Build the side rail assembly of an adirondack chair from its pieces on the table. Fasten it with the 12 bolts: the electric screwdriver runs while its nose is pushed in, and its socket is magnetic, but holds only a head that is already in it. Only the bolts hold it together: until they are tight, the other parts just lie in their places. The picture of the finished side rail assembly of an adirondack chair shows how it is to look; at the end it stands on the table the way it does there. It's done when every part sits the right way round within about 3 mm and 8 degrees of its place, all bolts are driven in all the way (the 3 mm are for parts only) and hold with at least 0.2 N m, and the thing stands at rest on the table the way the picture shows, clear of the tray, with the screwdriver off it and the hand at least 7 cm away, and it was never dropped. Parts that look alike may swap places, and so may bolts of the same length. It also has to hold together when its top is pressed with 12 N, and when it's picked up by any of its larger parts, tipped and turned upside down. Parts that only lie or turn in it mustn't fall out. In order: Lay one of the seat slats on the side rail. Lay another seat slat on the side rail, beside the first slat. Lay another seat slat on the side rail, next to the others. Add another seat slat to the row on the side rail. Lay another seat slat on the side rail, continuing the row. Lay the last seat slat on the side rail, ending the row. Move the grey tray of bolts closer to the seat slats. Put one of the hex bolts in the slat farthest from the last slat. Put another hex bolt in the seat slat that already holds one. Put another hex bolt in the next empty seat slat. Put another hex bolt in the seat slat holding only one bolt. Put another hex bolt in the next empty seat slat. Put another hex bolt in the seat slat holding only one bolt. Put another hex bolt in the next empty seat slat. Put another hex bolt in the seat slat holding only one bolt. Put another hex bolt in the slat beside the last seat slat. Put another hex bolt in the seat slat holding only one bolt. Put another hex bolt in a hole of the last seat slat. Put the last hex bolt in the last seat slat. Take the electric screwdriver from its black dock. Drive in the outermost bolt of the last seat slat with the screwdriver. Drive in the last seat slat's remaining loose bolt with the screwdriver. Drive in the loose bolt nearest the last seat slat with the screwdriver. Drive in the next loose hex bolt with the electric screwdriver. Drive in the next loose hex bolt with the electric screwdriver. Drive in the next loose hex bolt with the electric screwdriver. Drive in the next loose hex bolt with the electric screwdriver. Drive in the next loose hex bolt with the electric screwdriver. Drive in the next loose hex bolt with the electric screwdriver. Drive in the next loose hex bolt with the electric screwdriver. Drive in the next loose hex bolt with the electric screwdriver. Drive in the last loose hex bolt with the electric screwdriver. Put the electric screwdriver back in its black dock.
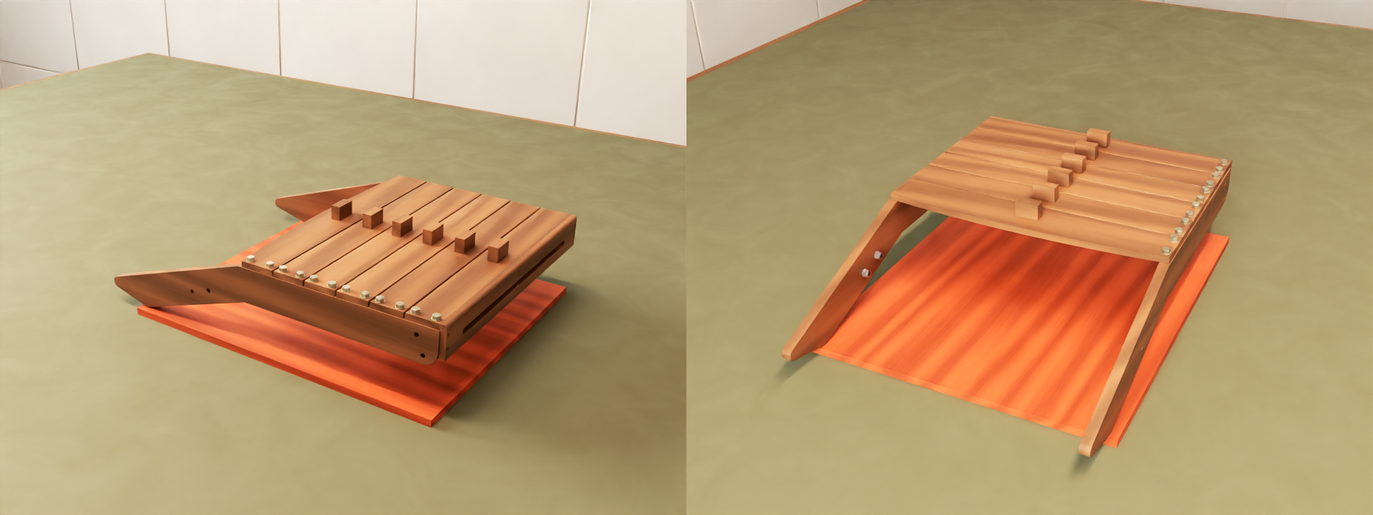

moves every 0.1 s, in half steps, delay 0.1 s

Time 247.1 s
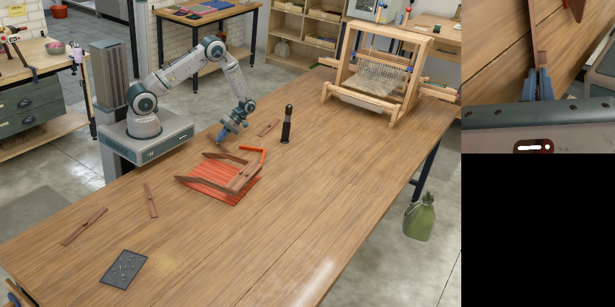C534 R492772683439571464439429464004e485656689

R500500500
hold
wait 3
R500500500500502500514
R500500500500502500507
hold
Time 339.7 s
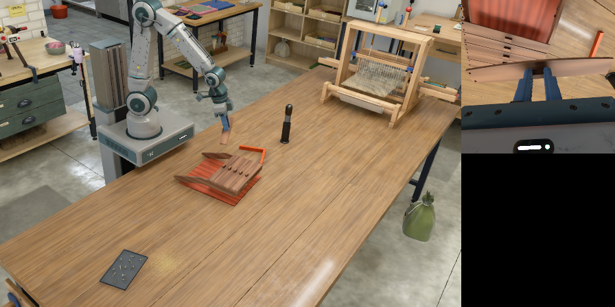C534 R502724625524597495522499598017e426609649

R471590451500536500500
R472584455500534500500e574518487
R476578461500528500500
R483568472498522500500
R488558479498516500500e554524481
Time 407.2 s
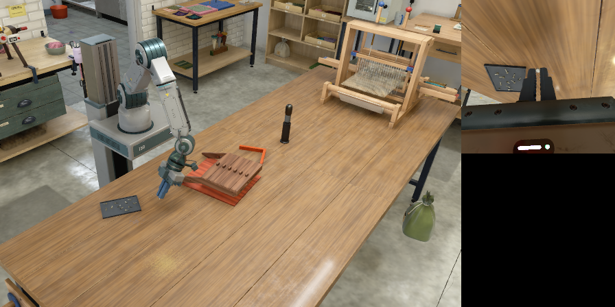C534 R445759559462590478554502416006e431635607

R593496517519522472500
R591492517517522472500
R593488517515522471500
R593484515515520469500
R595482516513522469500
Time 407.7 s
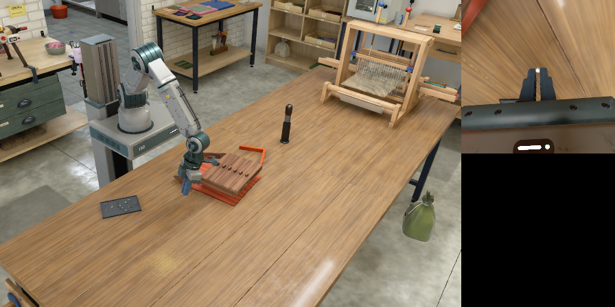C534 R466758563480598496539504408006e429637603

R595482514513522469500
R597482514511522469500
R595480512509522469500e492514483
R593480511507522471500
R587482511507520471500
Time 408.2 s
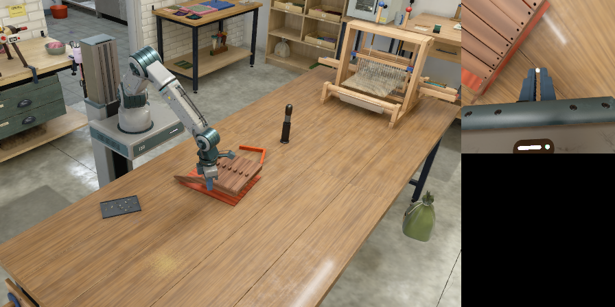C534 R492752567509599508521506402006e427641598

R579486510507518473500
R567492509504514476500
R556502506504512482500
R544510504501510486500
R524520502501506492500
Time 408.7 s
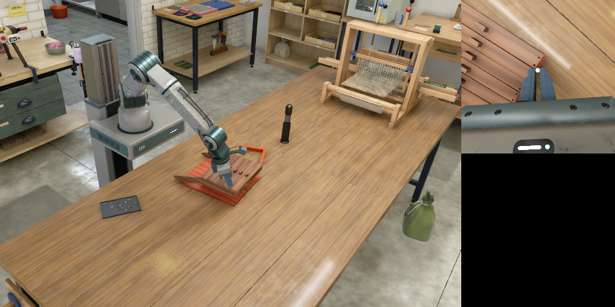C534 R509750569528595510510507401006e428643597

R508522501500502496500
R500514500
R498504500
hold
hold
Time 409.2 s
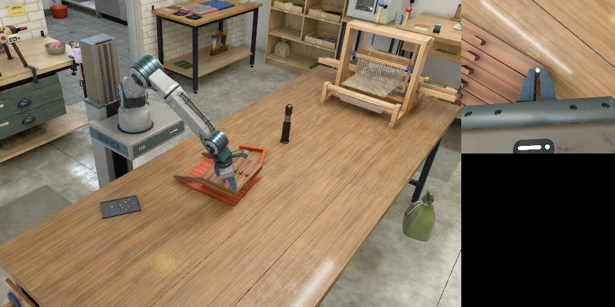C534 R512753570532594509508507401006e429646595

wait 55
R504502500
R506504501
R506506499
R502506498
R500506500
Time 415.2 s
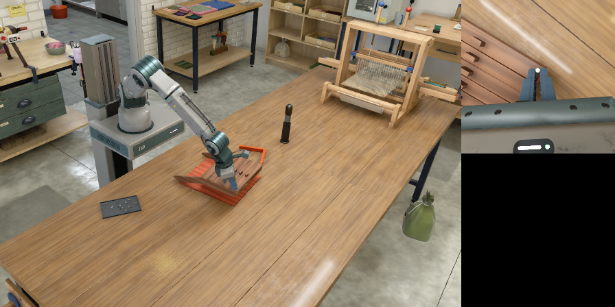C534 R513754569532594509508507401006e430647595

R500506502
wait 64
R500504500
R500502500
R498500502
hold
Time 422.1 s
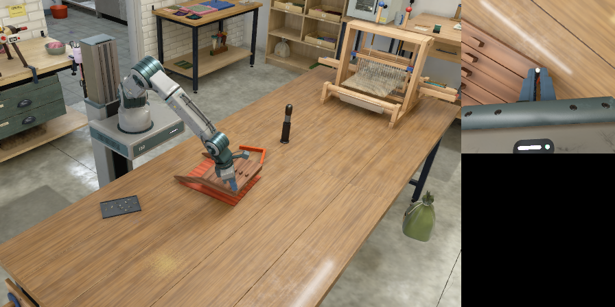C534 R513755569532594509508507401006e430647595

hold
R500502500
R500504500
R500506500
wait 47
R500502500
R500500500
hold
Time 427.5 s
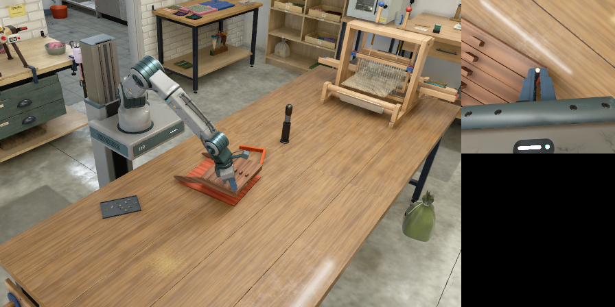C534 R512755570533594509508507401006e430647595

R500502500
R500504500
hold
R500506500
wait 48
R498500500
R498496500
R500494500
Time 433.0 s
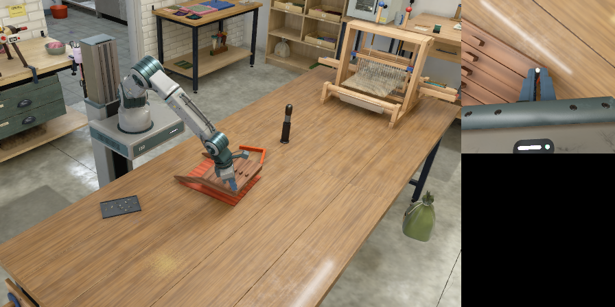C534 R512755569532594509508507401006e430647595

hold
hold
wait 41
R500502500
R500504500
R500506502
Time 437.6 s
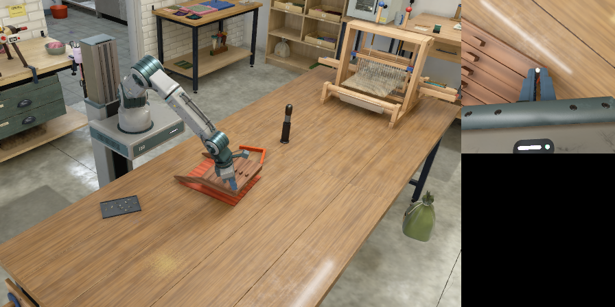C534 R512754570532594509508507401006e430646595

hold
R500504500
R500504500
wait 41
R500502500
R500500500
hold
R500500498
R502502498
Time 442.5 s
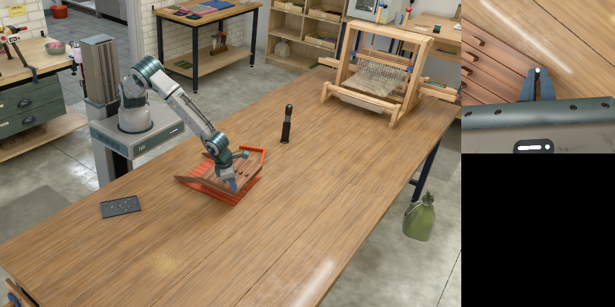C534 R512755570532594509508507401006e430647595

hold
R500504500
R500506500
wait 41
R500502500
R500500500
hold
hold
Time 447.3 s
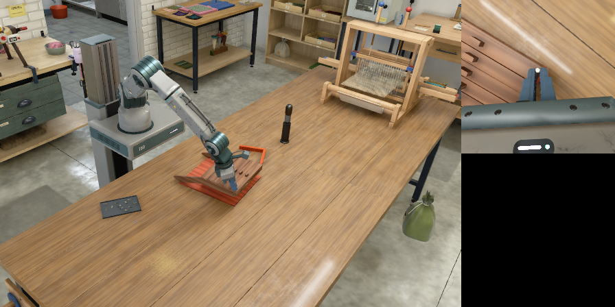C534 R512755569532594509508507401006e430647595

R500502500
R500504500
R498506500
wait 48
R500502500
R500500500
hold
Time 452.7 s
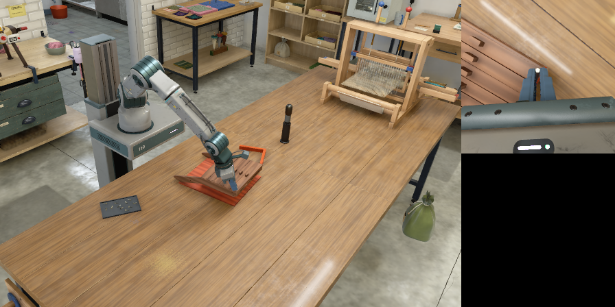C534 R512755569532594509508507401006e430647595

R500502502
hold
R500504502
R500506500
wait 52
R500500502
R500496502
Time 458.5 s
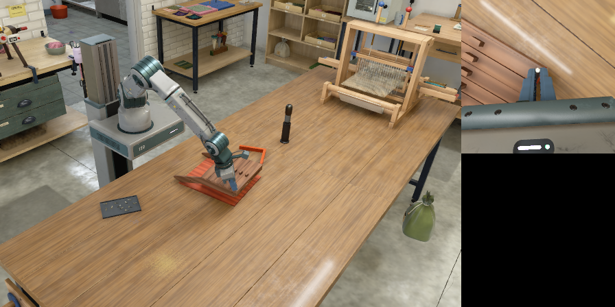C534 R512755569533594509508507401006e430647595

hold
R500496500
hold
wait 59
R502502500
R504504498
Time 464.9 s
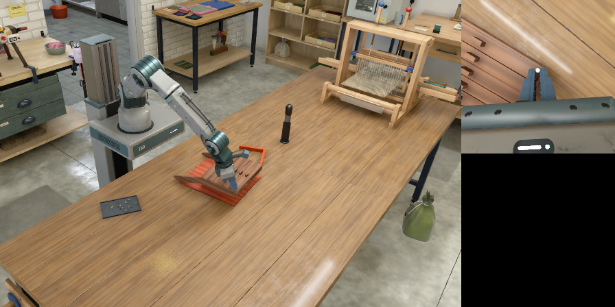C534 R512754570532594509508507401006e430646595

R504506498
R502506500
R500506500
R500508500
hold
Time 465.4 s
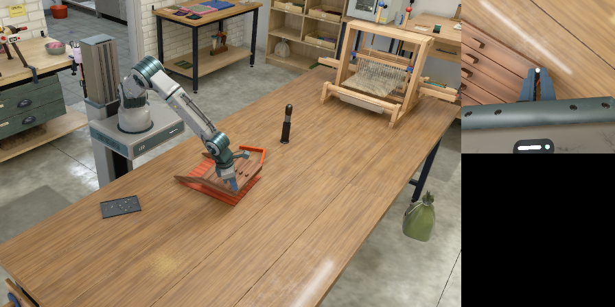C534 R513755570533594509508507401006e431647595

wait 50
R500510500
R500512502
hold
R500514502
R500516500
hold
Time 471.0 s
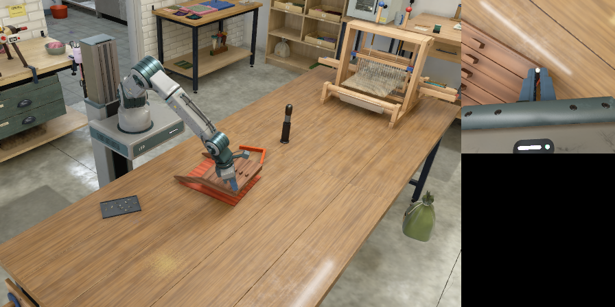C534 R513755570533594509508507401006e431647594

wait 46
R500518500
hold
R502520500
hold
R500522500
hold
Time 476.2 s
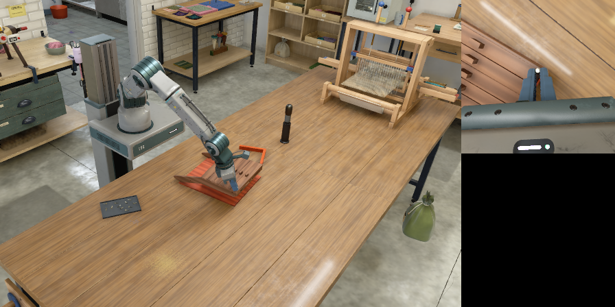C534 R513755569533594509508507401006e431648594

R500520502
hold
hold
hold
hold
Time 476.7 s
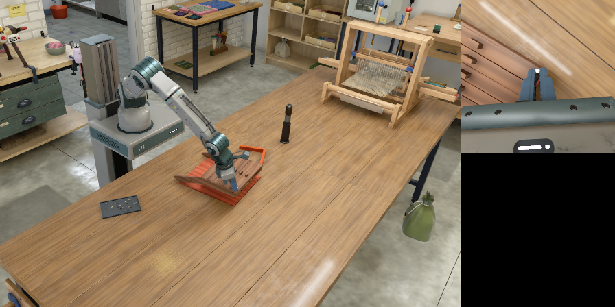C534 R513755569534594509508507401006e431648594

hold
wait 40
R500516502
R498510500
R498506500
R500504502
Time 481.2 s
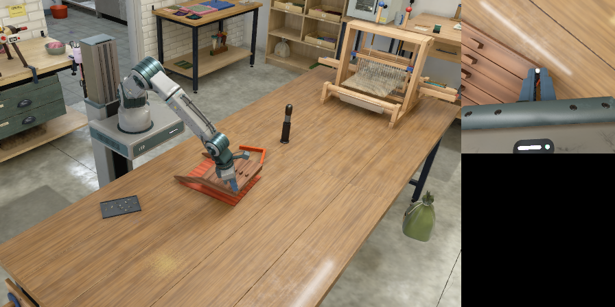C534 R513755569533594509508507401006e431648594

hold
R502506502
R502508502
R502510500
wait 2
R500510500
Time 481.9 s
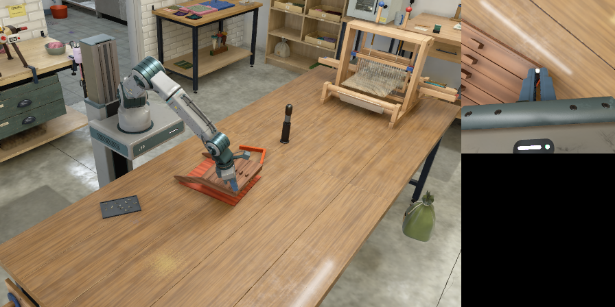C534 R513755570533594509508507401006e431648594

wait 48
R500508500
R500502500
R500498500
hold
hold
hold
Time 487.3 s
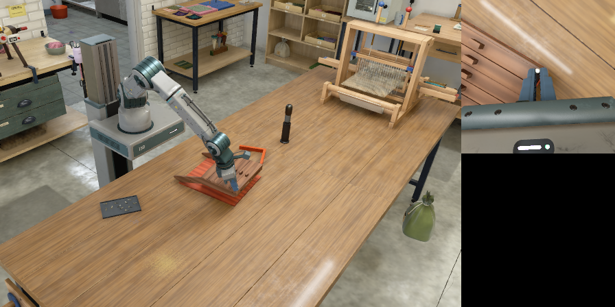C534 R513755570532594509508507401006e431647595

hold
hold
hold
hold
hold
hold
hold
hold
hold
hold
hold
hold
hold
hold
hold
hold
hold
hold
hold
hold
hold
hold
hold
hold
hold
hold
hold
hold
hold
hold
hold
hold
hold
hold
hold
hold
hold
hold
hold
hold
hold
hold
hold
hold
R502500500
R502502500
R500504500
R500504500
hold
R500504500
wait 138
R498500500498500502500
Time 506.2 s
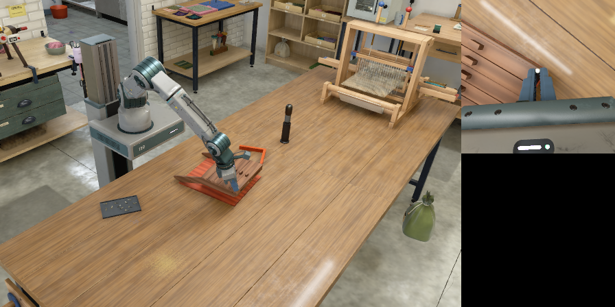C534 R514755570533594509508507401006e431648595

R496494500495500506500
R492494501491500509500
R490496501487500513500
R492500501489500511500
R496500500
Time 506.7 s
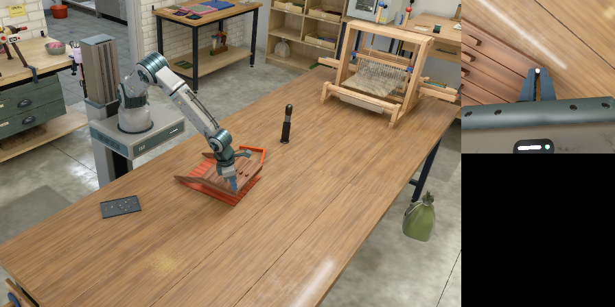C534 R512754570526596503507501400006e434645598

hold
hold
hold
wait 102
R500502500
hold
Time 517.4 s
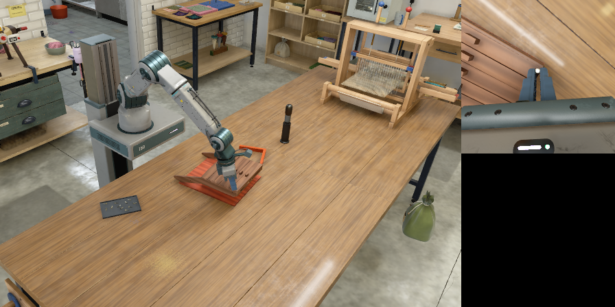C534 R512755570525597502507500400006e436644600

R500504500
hold
R500504500
R500504500
hold
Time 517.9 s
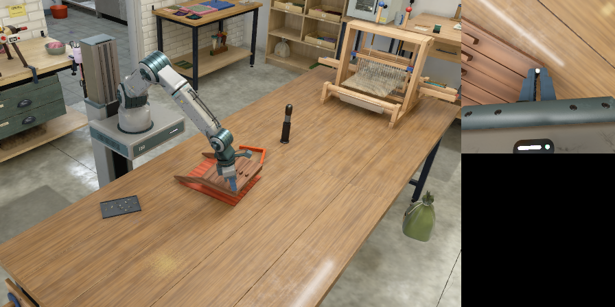C534 R512755570525597502507500400006e436644600

hold
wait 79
R500500500500500500514
R500500500500500500505
hold
hold
